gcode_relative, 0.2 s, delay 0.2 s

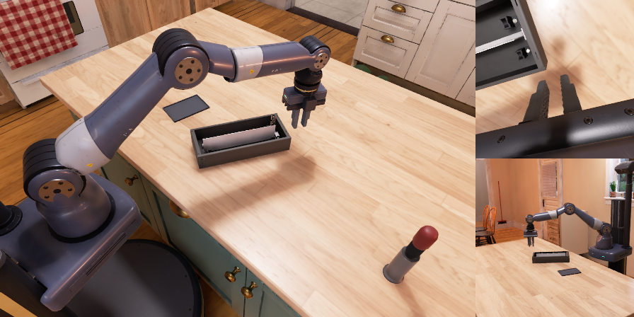R 600 -348 124, 0 0 -100, 74 -68 0, 19. Base. Camera -109 -568 748, 58 35 -74, 53 -85 0

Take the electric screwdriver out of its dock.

G91 G1 X-0.1 Y-0.4 Z-0.1
M100 (base) -10.7 -55.1 0.0
